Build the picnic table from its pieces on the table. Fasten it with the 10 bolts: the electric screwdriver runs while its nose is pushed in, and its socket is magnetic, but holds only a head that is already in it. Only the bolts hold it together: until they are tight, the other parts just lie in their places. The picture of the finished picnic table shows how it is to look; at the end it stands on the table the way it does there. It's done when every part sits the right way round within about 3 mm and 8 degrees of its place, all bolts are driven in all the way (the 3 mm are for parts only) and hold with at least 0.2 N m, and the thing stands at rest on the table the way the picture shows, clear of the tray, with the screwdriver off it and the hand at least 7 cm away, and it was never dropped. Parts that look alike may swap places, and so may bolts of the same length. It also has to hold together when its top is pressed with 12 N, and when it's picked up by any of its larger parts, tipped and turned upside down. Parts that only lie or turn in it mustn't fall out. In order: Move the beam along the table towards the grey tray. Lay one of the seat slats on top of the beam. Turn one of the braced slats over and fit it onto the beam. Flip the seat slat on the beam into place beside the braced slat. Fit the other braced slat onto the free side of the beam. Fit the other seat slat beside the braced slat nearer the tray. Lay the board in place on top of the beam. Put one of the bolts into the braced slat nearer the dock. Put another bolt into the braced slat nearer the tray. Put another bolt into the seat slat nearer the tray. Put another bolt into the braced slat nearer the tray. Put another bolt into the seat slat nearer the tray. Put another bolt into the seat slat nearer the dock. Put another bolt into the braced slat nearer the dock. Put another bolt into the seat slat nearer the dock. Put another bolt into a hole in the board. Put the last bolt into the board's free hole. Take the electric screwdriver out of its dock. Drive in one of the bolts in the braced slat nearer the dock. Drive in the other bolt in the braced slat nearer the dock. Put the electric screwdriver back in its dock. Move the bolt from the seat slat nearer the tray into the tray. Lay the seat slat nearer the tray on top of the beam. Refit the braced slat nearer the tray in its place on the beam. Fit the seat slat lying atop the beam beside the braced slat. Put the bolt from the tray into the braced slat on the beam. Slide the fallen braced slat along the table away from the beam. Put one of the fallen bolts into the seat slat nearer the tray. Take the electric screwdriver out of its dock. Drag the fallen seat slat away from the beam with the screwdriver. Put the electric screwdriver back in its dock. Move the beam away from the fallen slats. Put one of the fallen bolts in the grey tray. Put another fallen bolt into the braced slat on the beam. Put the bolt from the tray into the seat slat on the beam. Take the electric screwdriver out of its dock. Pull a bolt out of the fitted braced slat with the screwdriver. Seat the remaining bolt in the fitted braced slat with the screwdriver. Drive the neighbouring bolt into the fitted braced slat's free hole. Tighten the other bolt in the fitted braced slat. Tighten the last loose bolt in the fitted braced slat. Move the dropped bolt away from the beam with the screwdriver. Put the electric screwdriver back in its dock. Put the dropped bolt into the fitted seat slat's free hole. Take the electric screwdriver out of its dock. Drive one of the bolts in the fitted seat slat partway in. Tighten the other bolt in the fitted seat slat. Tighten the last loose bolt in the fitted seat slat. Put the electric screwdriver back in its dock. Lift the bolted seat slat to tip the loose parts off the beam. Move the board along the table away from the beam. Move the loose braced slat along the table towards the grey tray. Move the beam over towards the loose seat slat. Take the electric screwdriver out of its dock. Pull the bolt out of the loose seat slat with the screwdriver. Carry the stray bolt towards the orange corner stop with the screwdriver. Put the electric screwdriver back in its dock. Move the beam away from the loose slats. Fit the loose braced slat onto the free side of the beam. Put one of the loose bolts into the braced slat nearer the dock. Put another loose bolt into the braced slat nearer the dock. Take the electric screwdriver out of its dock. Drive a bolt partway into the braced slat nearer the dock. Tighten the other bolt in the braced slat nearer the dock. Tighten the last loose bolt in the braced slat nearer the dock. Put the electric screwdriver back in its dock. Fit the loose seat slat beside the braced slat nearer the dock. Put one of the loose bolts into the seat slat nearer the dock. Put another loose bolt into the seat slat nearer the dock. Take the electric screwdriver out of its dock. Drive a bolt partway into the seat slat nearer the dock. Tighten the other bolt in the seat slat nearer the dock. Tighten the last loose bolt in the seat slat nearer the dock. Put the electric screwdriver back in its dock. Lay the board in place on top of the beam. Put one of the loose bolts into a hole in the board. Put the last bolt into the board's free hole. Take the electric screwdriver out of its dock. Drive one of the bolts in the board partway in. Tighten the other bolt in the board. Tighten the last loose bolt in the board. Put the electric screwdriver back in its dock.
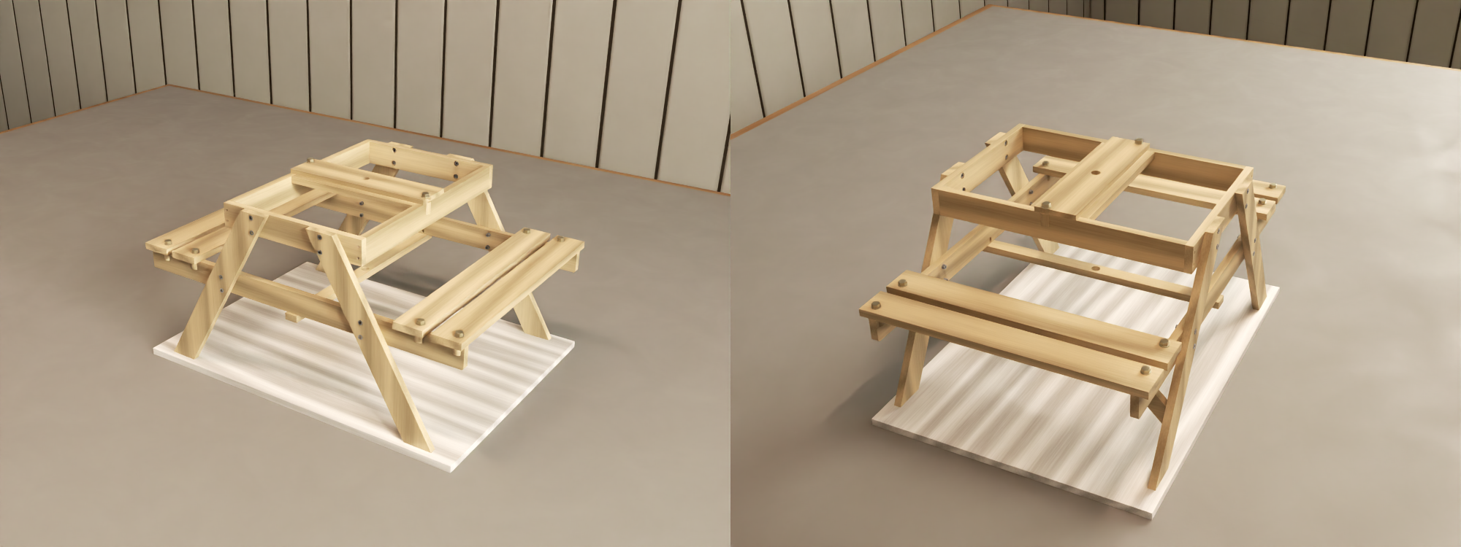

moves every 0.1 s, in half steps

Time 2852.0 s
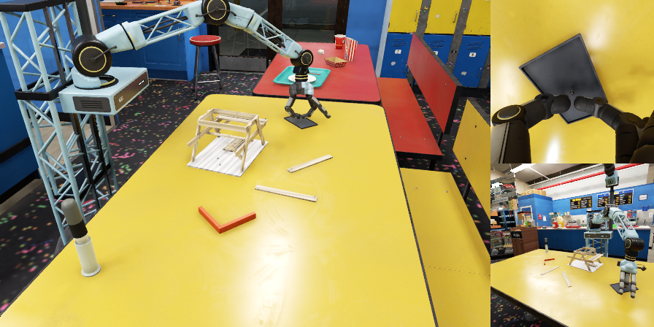C530 R564674675503599483600497499004t500485658i530624657m500512660r470624657e466548655

R501524503
R500512500
R500504500
hold
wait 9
Rt500503500m500497500
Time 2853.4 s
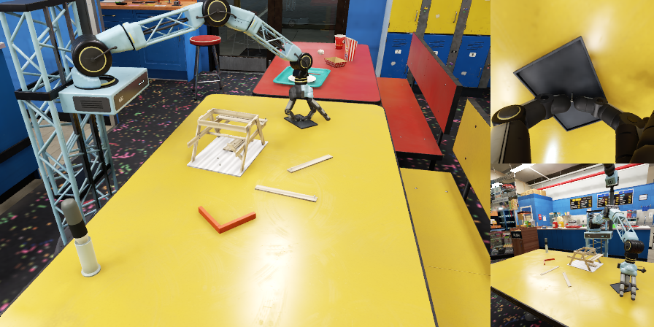C530 R564677675504599484600496500004t500486658i530624657m500512660r470624657e467550656

Rt500505500m500495500
hold
R500496500t500500499m500499500
R500490500i500498502m500499499r500498502
R501482498i500497503r500497503
